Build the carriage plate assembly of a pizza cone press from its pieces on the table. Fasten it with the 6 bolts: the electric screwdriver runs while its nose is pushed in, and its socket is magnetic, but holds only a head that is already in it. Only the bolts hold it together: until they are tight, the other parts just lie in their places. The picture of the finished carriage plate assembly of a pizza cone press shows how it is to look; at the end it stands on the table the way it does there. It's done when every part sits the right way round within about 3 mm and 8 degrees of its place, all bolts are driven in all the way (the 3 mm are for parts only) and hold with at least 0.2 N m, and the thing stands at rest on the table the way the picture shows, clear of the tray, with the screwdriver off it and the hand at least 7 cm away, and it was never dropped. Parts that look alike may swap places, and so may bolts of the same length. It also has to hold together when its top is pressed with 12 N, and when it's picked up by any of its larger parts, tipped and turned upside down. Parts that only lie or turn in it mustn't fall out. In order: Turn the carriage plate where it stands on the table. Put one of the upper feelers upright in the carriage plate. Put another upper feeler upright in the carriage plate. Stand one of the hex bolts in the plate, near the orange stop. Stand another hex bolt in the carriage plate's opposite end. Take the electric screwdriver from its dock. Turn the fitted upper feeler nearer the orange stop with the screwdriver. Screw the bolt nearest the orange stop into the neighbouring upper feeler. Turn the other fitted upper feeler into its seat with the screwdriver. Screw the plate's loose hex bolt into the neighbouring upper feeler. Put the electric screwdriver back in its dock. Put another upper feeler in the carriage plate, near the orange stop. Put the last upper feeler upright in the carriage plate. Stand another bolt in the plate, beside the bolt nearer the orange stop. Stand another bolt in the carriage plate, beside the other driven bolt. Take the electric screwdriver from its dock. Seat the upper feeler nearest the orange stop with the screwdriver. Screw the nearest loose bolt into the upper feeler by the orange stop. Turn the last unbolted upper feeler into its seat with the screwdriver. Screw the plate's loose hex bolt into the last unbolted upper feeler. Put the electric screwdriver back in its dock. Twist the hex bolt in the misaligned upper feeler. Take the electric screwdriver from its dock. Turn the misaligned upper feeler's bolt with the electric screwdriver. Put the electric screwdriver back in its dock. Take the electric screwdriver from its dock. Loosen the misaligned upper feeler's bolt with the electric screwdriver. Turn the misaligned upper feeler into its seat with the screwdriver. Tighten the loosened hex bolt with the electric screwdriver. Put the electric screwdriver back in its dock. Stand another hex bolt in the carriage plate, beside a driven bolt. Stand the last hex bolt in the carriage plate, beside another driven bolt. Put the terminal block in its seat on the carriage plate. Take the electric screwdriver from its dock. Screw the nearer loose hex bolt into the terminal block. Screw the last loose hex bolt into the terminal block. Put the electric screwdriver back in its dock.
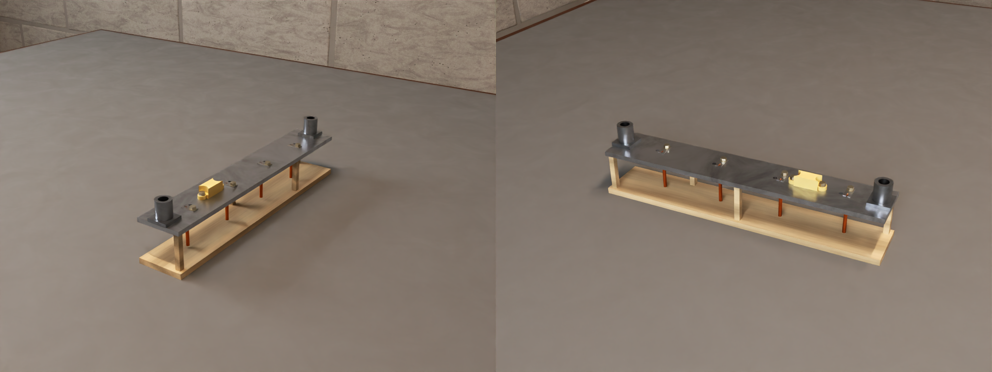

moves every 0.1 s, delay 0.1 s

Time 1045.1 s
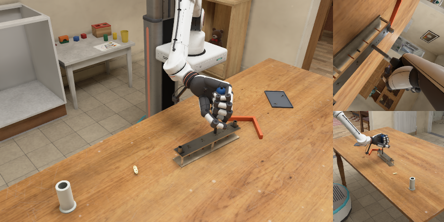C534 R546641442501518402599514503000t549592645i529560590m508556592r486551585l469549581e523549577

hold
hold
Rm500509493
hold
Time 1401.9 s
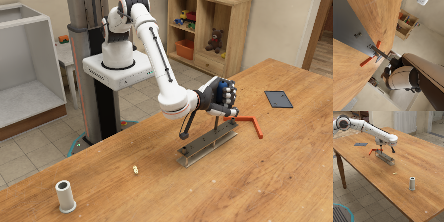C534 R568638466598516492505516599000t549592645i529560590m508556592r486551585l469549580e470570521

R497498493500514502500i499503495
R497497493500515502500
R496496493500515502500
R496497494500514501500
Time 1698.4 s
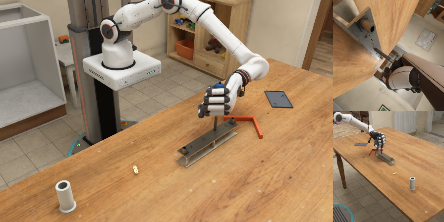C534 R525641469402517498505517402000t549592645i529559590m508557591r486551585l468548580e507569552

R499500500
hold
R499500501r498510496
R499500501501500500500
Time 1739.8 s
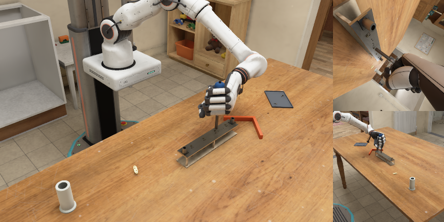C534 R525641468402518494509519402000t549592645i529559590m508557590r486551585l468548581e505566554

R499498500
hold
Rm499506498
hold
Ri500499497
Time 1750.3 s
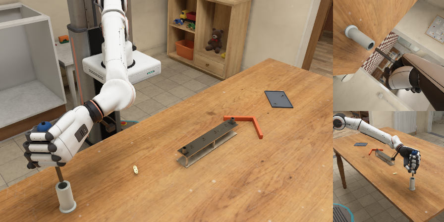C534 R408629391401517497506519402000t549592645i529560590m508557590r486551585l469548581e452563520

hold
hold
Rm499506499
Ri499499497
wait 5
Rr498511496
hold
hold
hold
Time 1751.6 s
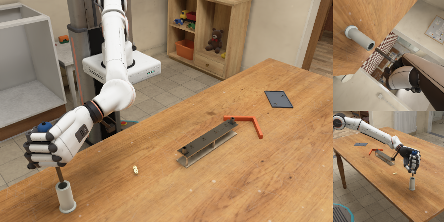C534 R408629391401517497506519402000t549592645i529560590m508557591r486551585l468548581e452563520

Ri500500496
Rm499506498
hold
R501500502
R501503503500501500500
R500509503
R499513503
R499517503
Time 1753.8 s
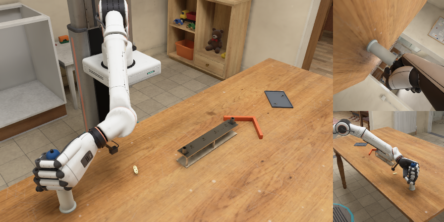C534 R408651392401516498505519402000t549592645i529559590m508557590r486551585l468548581e453574514

R500501501
R499502501
R499503501r499510496
R499502502
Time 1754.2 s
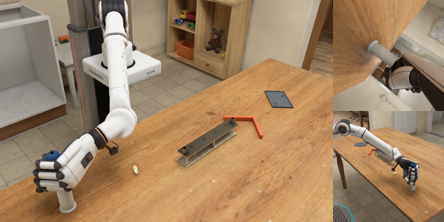C534 R407652392401516498505519402000t549592645i529559590m508557590r486551585l468548581e453575514

R500498502
R499496501r499512495
hold
Rr499510496
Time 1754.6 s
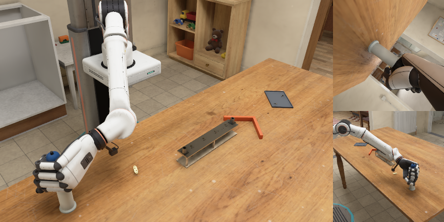C534 R407652392401516498505519402000t549592645i529559590m508557590r487551585l469548581e453575514

Ri500500496m499505498
Rr498510496
Rr498512495l500507492
Rt499499501i500499503m500500501r499502499l501502499
Rt498484514i499490532m500496513r500500504l501502500
Rt494453531i501514573m499515557r499501537l502496515
Rt482415530i503567583m498560581r496541579l498516555
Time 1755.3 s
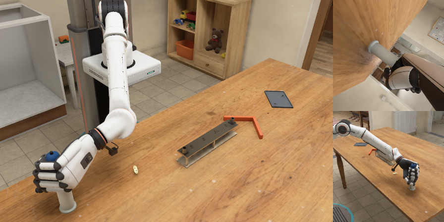C534 R407652392401516498505519402000t549588649i529555598m508555594r486549587l468547583e453575514

Rt481420515i505588556m498591567r496587579l492565569
Rt483446501i500571513m499567529r497587546l489594546
Rt487474496i498532496l494575509
R500499502t491488497i498513497m500514499r500519498l501533493
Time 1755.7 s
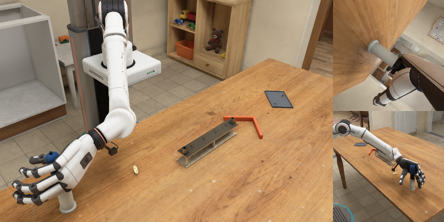C534 R407652391401516498505519402117t530496679i532635680m506635679r482625675l461606657e453575514

Rr500513498l501514494
R501499502i500502499l500509495
R504498502
R510496503m500501500
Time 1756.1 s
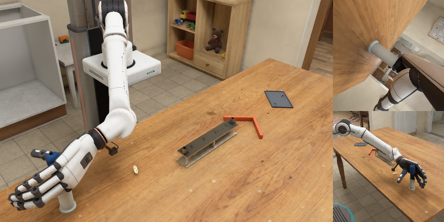C534 R407652392401517498505519402136t522485676i530646678m506648678r482647673l461643648e453574514

R518495504l500499501
R525496505
R530495506l500500501
R531492506l500501499
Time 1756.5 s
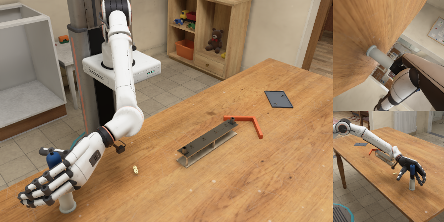C534 R415651393401517498506519402136t521485675i530644678m506649678r482649673l460646647e456574515

R531491507
R530492508
R530494507
R527496506
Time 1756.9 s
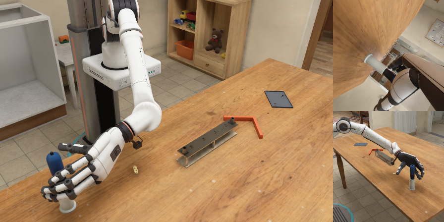C534 R428648396401517497506519402136t521485675i530644678m506649678r482649673l461642648e463573517

R520498505
R512497503
R505498502
hold
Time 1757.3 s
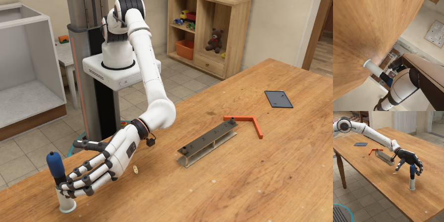C534 R438647397401517498506519402136t521485675i530644678m506649678r482649673l461642648e467573518

hold
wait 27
R500498501
R500495500
R501491501500499500500
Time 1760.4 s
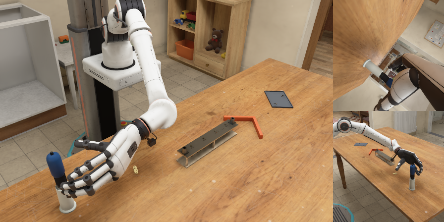C534 R438647397401517498505519402136t521485675i530644678m506649678r482649673l461642648e467574518

R501486503499497501500
R502487506498495502500
R504497509498490502500
R506507512497486502500
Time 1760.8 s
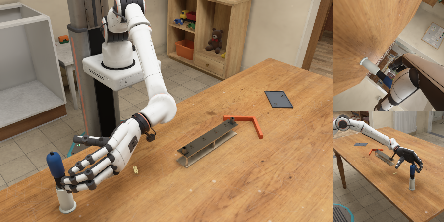C534 R439643398401515493510518402136t521485675i530644678m506649678r482649673l461642648e467569520

R506510514497485501500
R503510512498486500500
R498509508499488499500
R493509504500491498500
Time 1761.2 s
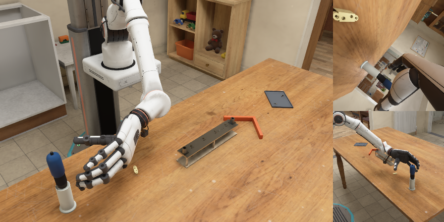C534 R442646402405513471531514406136t521485675i530644678m506649678r482649673l461642648e464559526

R487505498500495498500
R484502494
R489499495
R495499498
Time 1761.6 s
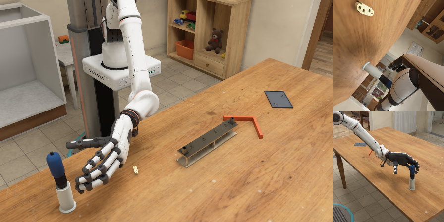C534 R438649401409514462540513409136t521485675i530644678m506649678r482649673l461642648e460557527

hold
hold
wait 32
R498499500
R494499499
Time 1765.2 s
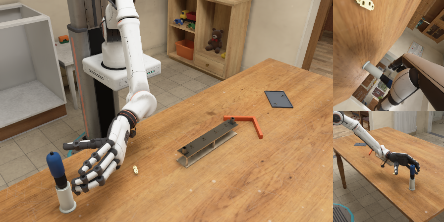C534 R437649400408515463539513409136t521485675i530644678m506649678r482649673l461642648e460557526

R488499495500500499500
R480500490499500498500
R474501487499500498500
R472502486499500497500
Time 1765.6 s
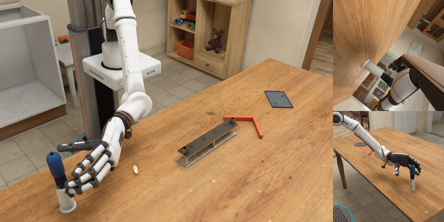C534 R431649397409516463539512409136t521485675i530644678m506649678r482649673l461642648e457558525

R475500487498500497500
R479500490
R484499492499499499500
R486499494
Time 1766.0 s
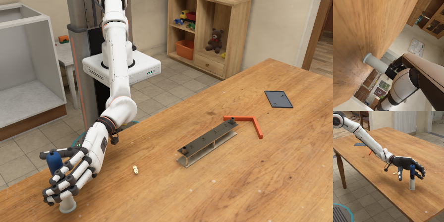C534 R422650392409518463539510408136t521485675i530644678m506649678r482649673l461642648e452560522

R487498495
R487500495
R488501495
R489500494
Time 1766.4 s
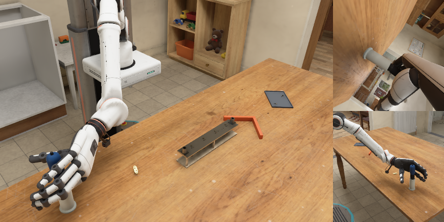C534 R415650388409518463539509409136t521485675i530644678m506649678r482649673l461642648e448562521

R490499495
R493499497
R496498499
R499498500
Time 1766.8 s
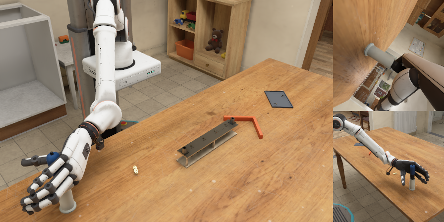C534 R410651385409519463540509409136t521485675i530644678m506649678r482649673l461642648e446564519

hold
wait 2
Rt500501500i500501500
Rt506518504i500467502m500484501r500495501
Rt517549504i499422478m501436483r500464499l500485505
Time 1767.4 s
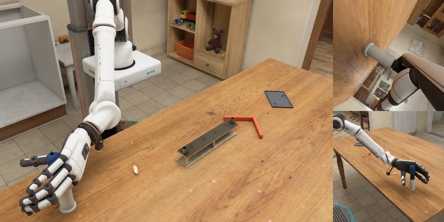C534 R410651385409518462540509409136t521485675i530644679m506649678r482649673l461642648e446564519

Rt523582487i499415435m502414448r502409463l505437500
Rt519584470i500454416m502432421r504412426l509411463
Rt509551474i500493441m501472439r503449420l507434428
Rt503527479i500504475m500496466r501492453l500478435
